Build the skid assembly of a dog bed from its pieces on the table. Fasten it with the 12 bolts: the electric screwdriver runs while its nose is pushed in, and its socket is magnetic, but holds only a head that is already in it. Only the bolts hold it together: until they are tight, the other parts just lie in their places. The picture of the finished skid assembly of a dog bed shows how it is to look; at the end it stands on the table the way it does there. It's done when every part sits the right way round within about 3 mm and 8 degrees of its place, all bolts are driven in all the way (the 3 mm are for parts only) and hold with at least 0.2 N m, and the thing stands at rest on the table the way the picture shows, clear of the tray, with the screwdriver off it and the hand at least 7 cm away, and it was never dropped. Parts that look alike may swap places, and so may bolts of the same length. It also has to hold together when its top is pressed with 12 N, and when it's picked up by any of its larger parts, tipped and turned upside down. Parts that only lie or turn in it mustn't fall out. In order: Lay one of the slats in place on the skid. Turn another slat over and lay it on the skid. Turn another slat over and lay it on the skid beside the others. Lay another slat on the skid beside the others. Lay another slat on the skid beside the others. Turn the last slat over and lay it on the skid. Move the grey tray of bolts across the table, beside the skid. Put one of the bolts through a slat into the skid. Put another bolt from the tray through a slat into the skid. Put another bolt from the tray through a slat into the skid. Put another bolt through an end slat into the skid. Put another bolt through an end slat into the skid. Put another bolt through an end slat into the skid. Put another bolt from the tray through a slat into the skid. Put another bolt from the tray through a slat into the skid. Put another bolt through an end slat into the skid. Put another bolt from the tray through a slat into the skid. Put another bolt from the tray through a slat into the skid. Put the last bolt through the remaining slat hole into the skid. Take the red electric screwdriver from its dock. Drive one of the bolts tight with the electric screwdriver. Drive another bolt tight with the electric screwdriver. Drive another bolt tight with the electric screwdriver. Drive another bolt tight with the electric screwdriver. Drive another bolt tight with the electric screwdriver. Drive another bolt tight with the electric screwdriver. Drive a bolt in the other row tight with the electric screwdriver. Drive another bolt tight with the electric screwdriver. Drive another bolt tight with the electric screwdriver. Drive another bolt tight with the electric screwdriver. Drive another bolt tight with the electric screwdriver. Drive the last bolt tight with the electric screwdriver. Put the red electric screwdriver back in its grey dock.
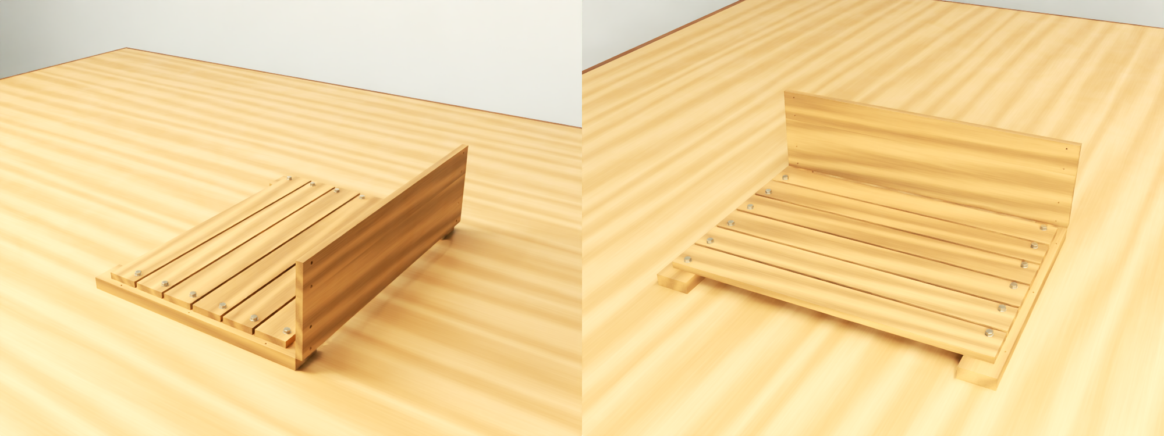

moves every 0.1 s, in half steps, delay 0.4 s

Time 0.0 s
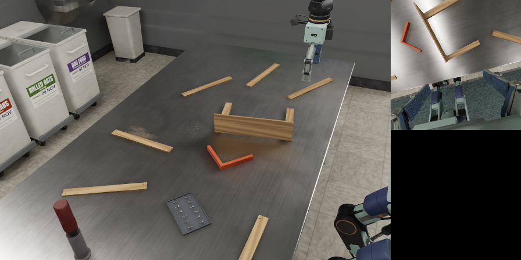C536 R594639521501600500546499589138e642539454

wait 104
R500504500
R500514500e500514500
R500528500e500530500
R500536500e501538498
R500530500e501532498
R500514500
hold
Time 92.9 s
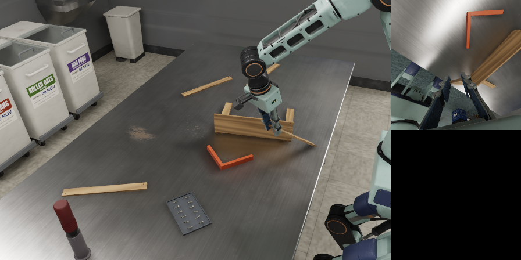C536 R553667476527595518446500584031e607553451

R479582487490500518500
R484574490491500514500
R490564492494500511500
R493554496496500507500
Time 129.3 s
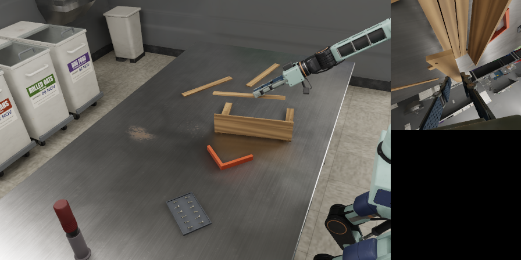C536 R558676554415552509476479405030e682593514

R500574487
R496568486
R496552488
R498534493
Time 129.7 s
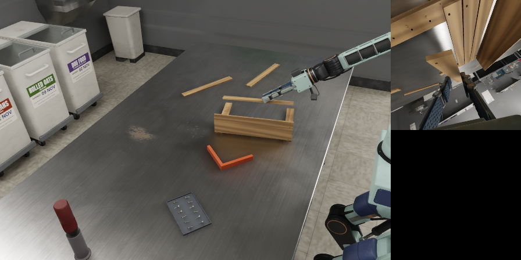C536 R566688558415551511475477406030e690602514

R499518497
hold
R500500500
hold
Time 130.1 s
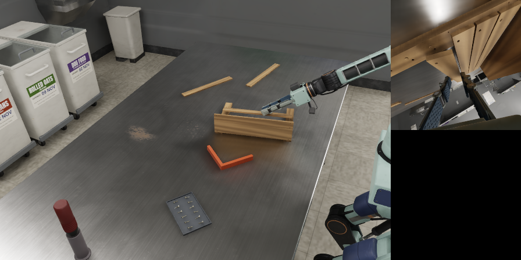C536 R566701555415551511474477406030e692617518

hold
hold
hold
hold
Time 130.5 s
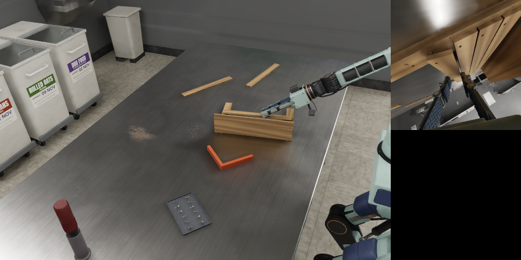C536 R566702555415551511474477406030e692618518

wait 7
R499500497
R499502496
R499504497
R500506500
hold
hold
hold
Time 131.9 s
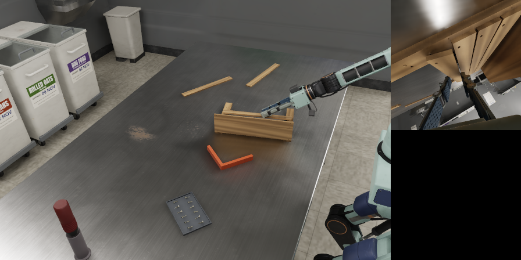C536 R566703555415551511474477406030e692618518

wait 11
R501500498
hold
hold
hold
hold
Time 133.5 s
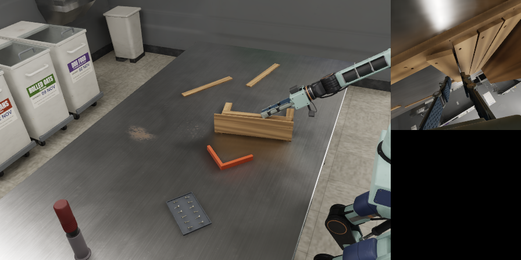C536 R566703555415551511474477406030e692619518

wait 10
R500500500500500500514
R500500500500500500507
hold
hold
hold
hold
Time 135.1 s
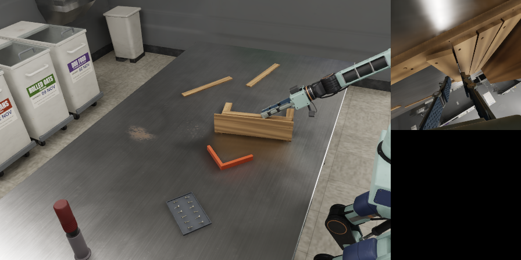C536 R566703554415551511474477406043e692619518

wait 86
R500494500
R501488503
R501482504
R501480504
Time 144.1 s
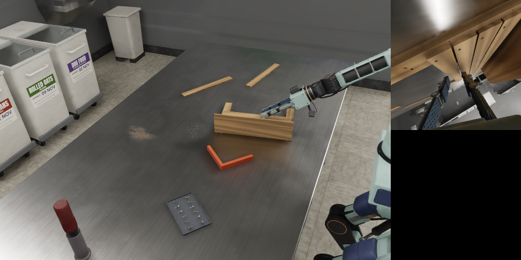C536 R566703554415551511474477406037e692619518

R499470502
R498462499
R498472499
hold
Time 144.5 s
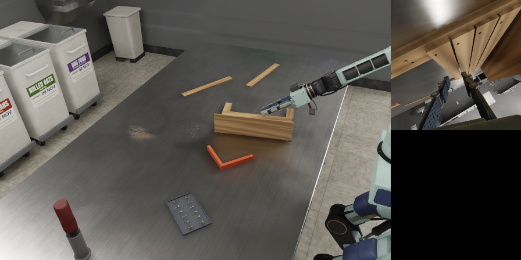C536 R566700555415551511474477406037e692616518

hold
hold
hold
hold
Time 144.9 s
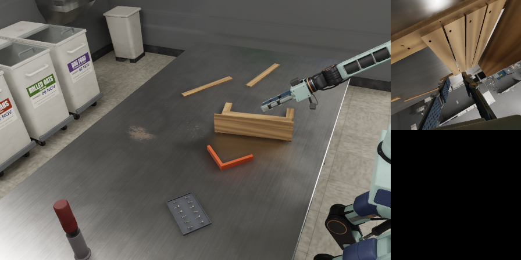C536 R566694555415552511474477406037e691610516

hold
B500498500
B500495500
B500493500
B500491500
B500488500
B500485500
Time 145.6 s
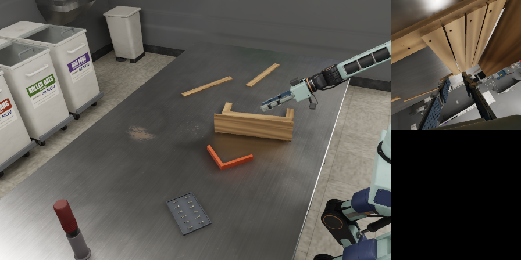C536 R566694555415551511474477406037e691610517

B500483500
B500482500
B500480500
B500477500
